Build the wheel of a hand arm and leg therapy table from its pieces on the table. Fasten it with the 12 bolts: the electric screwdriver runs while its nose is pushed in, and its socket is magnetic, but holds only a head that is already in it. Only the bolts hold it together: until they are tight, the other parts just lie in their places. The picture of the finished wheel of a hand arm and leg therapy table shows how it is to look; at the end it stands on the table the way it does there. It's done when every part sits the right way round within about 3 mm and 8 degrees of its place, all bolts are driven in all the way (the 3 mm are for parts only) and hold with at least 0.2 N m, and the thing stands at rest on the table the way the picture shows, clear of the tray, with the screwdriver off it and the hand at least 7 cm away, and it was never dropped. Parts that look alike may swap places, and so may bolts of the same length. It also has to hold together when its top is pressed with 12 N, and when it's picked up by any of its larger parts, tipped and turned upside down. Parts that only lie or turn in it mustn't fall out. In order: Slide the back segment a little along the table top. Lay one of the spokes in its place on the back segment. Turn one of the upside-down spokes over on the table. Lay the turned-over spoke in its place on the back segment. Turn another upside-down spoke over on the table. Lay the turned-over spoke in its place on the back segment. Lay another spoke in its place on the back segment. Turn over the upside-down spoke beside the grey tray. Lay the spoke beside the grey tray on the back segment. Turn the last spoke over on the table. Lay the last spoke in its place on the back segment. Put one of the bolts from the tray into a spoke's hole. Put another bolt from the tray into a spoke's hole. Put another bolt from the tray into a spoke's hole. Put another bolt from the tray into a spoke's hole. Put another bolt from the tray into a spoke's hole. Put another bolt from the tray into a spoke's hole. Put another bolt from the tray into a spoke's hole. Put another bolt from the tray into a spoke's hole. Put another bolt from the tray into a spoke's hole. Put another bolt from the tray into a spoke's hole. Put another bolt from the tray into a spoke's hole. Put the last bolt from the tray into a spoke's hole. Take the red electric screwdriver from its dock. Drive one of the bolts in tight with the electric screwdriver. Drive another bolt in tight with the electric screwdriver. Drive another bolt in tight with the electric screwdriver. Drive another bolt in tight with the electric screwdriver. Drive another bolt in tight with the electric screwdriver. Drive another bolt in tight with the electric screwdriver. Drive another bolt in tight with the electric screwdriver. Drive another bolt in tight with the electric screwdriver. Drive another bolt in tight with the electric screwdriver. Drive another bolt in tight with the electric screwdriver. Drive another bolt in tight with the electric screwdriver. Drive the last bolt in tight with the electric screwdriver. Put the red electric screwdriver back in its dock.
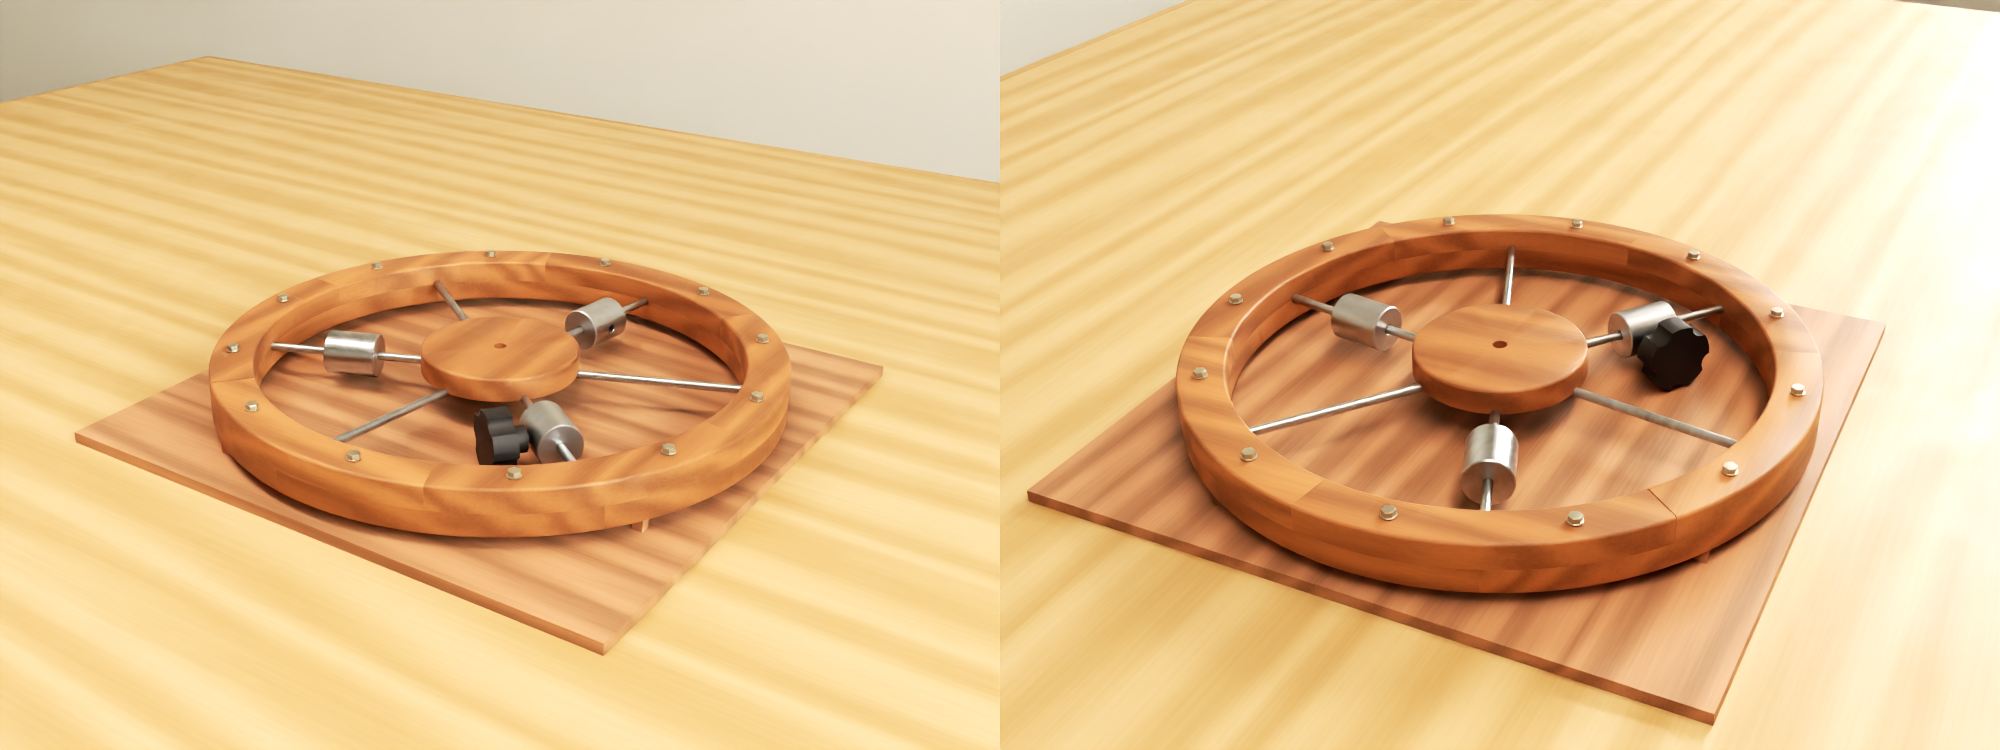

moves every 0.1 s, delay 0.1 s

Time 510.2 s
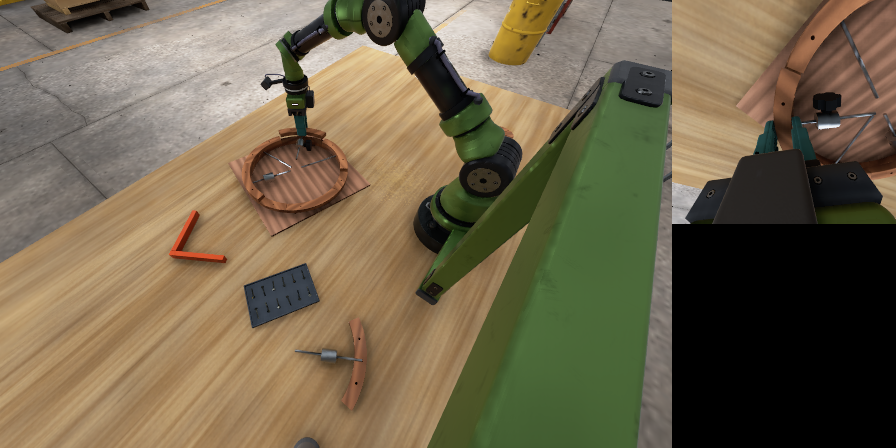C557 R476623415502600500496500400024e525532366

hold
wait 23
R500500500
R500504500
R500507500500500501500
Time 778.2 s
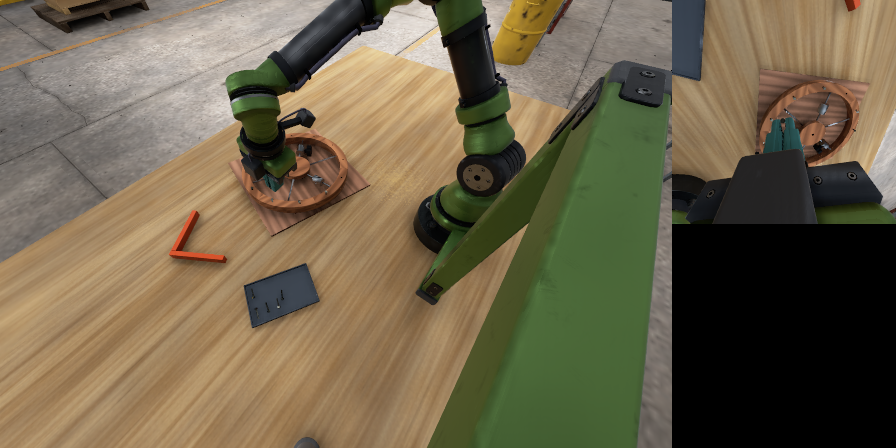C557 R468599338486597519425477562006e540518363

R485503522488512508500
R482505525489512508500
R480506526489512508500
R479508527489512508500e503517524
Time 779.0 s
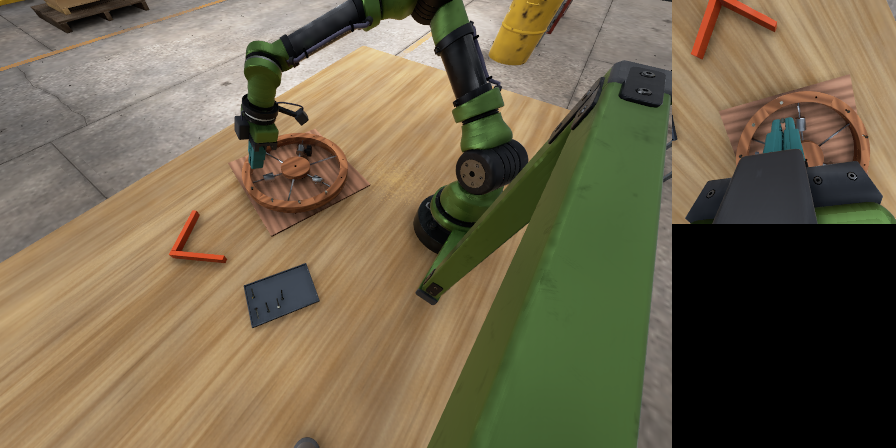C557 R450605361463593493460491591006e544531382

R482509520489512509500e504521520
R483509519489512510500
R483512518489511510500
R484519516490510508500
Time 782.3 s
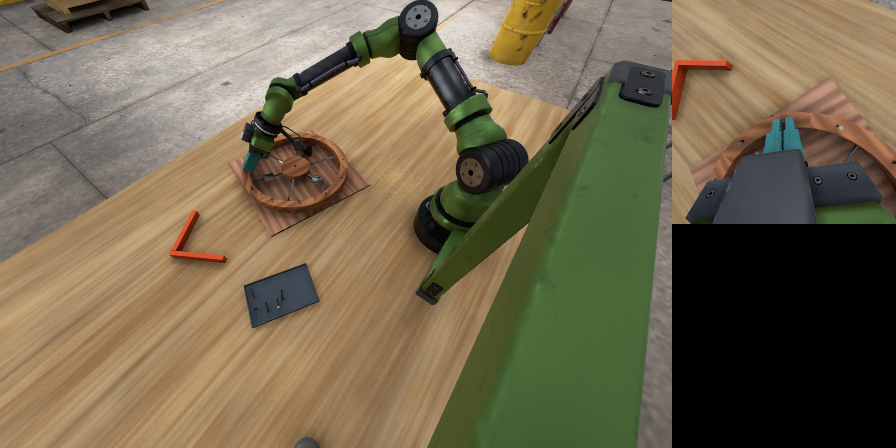C557 R440622372445582482482509598006e544548394

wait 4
R500501500
R499502500
R499503500
R500503500
R500503500
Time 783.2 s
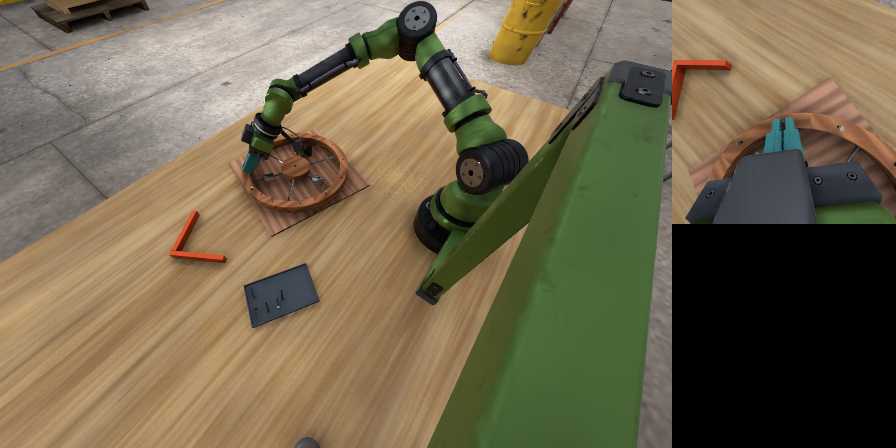C557 R439623372445582482482509598006e543549394

R500502500500500500507
hold
hold
hold
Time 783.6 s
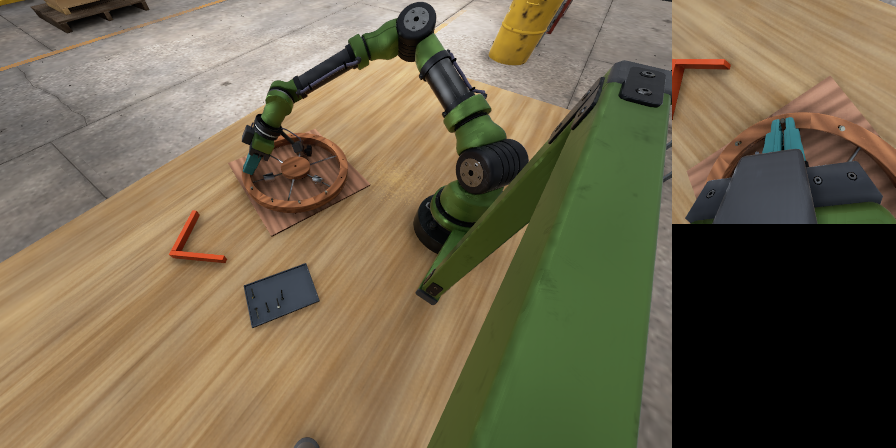C557 R439623372445582482482509598013e543549394

hold
hold
hold
hold
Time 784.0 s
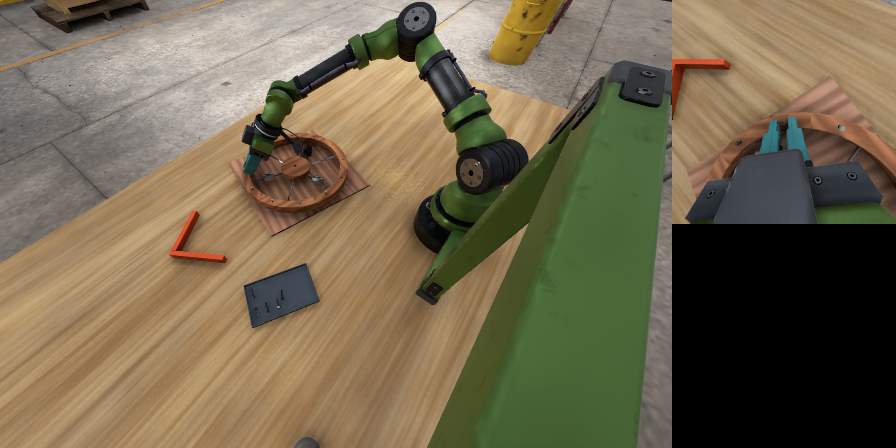C557 R439623372445582482482509598013e543549394

hold
hold
hold
hold
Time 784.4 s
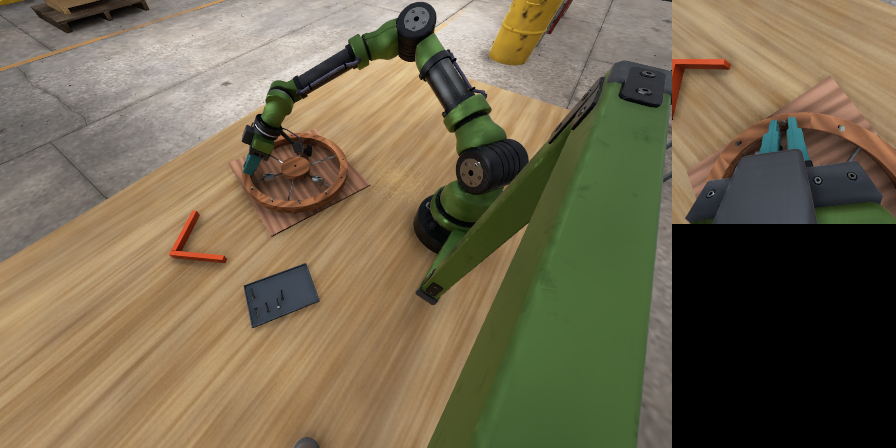C557 R439623372445582482482509598013e543549394

hold
hold
hold
hold
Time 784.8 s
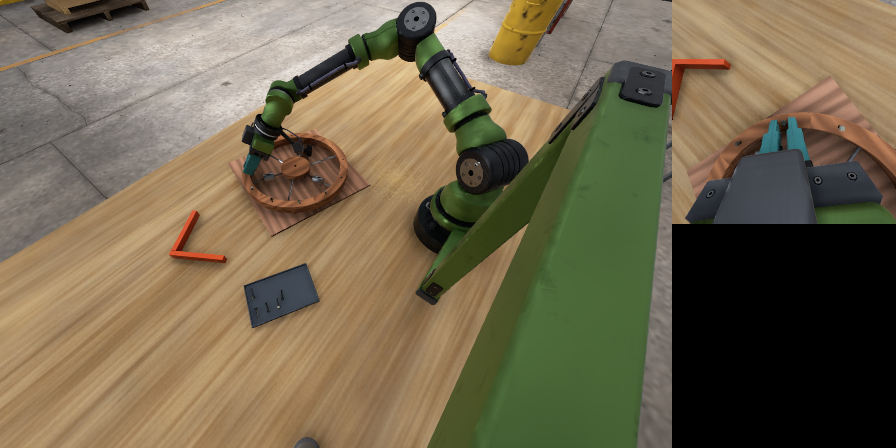C557 R439623372445582482482509598013e543549394

hold
hold
hold
hold
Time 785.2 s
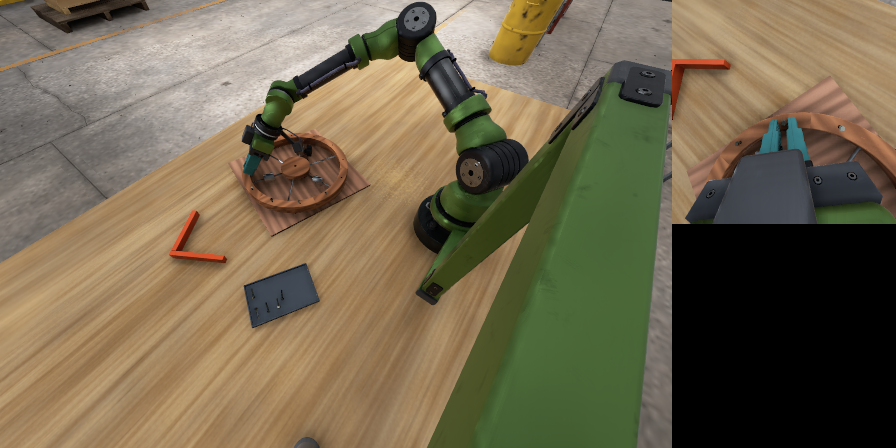C557 R439623372445582482482509598013e543549394

hold
hold
hold
hold
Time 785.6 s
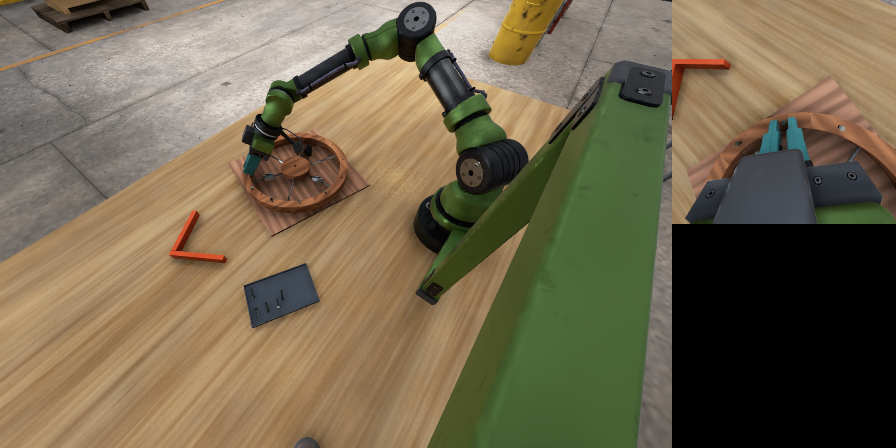C557 R439623372445582482482509598013e543549394

hold
hold
hold
hold
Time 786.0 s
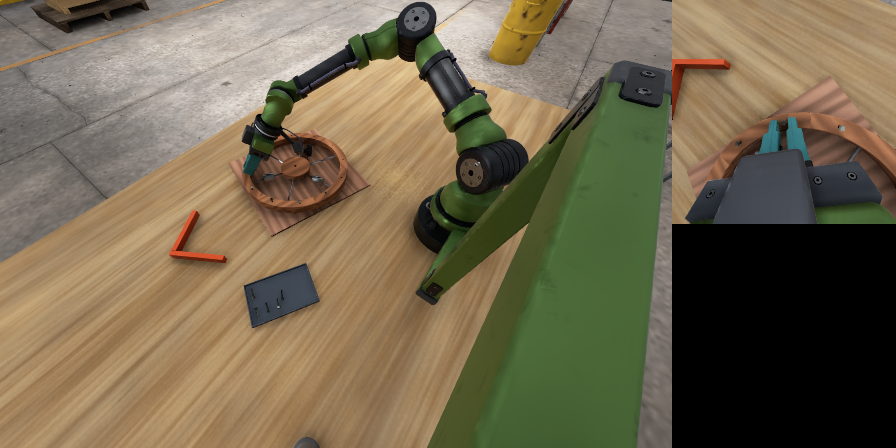C557 R439623372445582482482509598013e543549394

hold
hold
hold
hold
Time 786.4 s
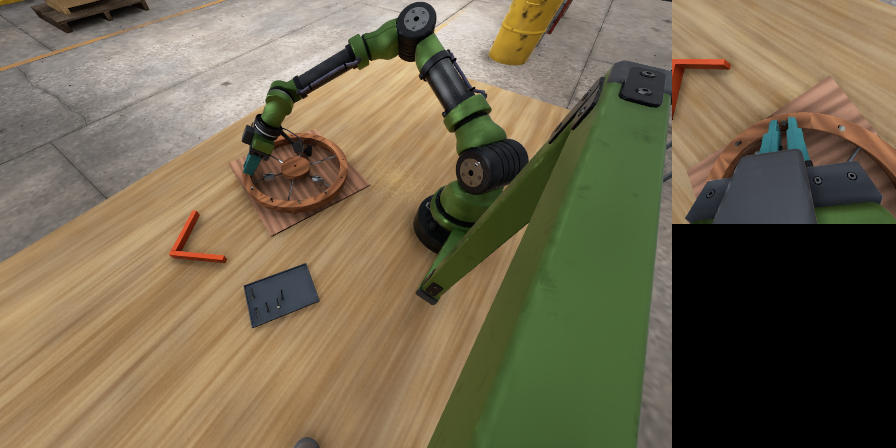C557 R439623372445582482482509598013e543549394

hold
hold
hold
hold
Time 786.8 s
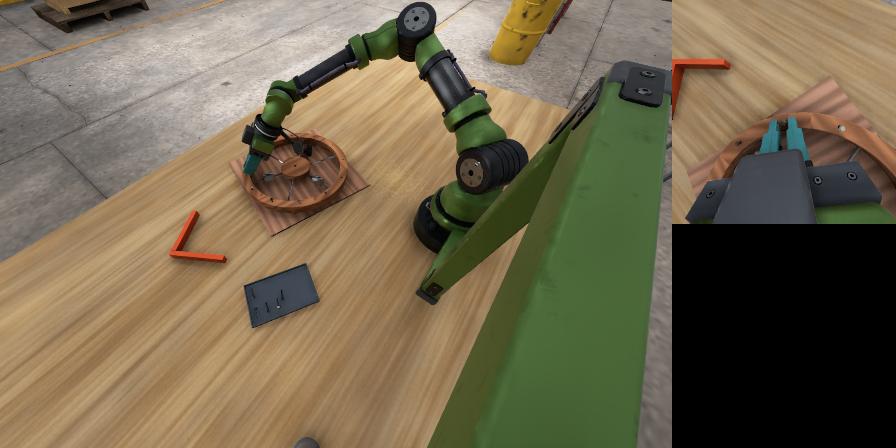C557 R439623372445582482482509598013e543549394

hold
hold
hold
hold
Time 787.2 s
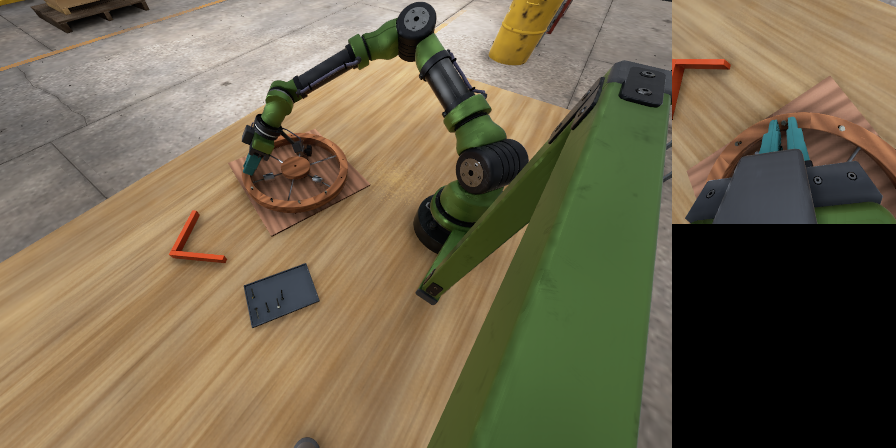C557 R439623372445582482482509598013e543549394

hold
hold
hold
hold
hold
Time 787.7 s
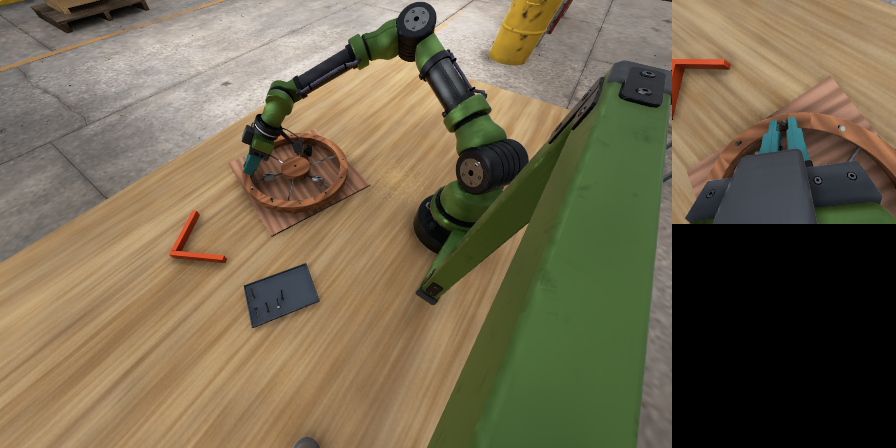C557 R439623372445582482482509598013e543549394

R500494498
R501486496499501499505
R503481488497504495500
R506480478495507490504
